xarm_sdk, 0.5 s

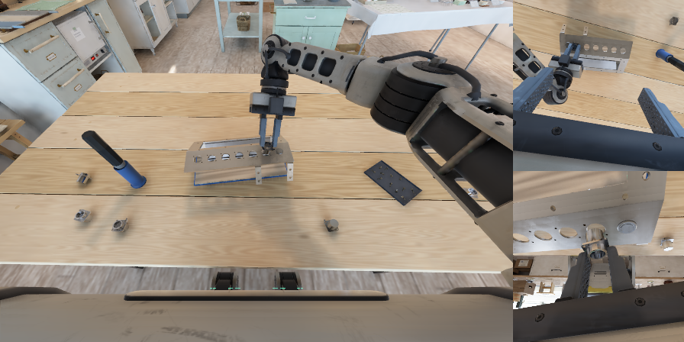R 453 -33 152, -56 8 -82, 10 -98 -16, 24. L 400 52 528, 0 0 -100, 0 100 0, 110. Base. Head 0 55. Camera 112 0 500, 57 0 -82, 0 -100 0
right.set_servo_cartesian([452.7, -32.9, 152.3, -168.8, 32.9, 12.2])
right.set_gripper_position(184)
left.set_servo_cartesian([399.9, 52.2, 527.7, 179.9, -0.2, -180.0])
left.set_gripper_position(850)
base.move(0.0, 0.0, 0.0)
head.move(0.0, 55.0)

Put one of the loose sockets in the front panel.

right.set_servo_cartesian([452.7, -33.2, 146.4, -168.8, 32.8, 12.1])
right.set_gripper_position(3)
left.set_servo_cartesian([399.9, 52.2, 527.9, 179.9, -0.2, -180.0])
